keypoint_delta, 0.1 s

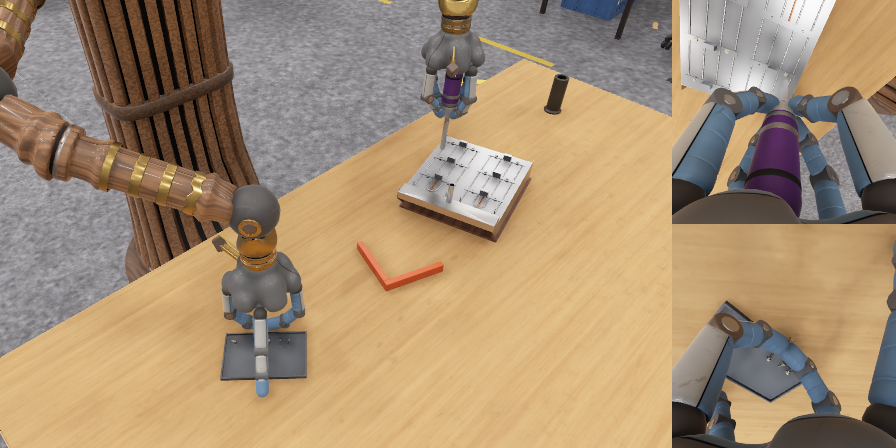R -124 860 655, 0 100 0, 100 0 4, 0, tips 0 -7 162, 133 0 168, 0 7 162, -135 0 167. L 251 678 1122, 4 100 -3, -82 2 -57, 19, tips 0 20 177, 21 0 178, 1 -18 177, -17 0 178. Base. Camera 1630, 0 68 74, 100 0 0

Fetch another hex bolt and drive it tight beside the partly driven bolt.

R499506500500501502500501502t500502499i500500500m500497498r496500498 L500499500512500509487500492t503483489i467501477m503524484r519499488 B500500500
